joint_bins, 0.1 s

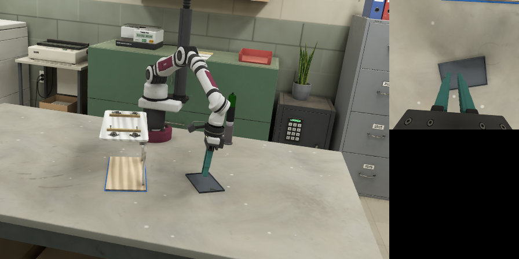R joints -39 59 62 -26 71 -83, 424 307 59, 5 -10 -99, -96 -27 -2, 16. Camera 1778 473 669, -94 -15 -32, -19 98 9

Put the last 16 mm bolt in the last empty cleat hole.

129 131 125 136 121 128 51
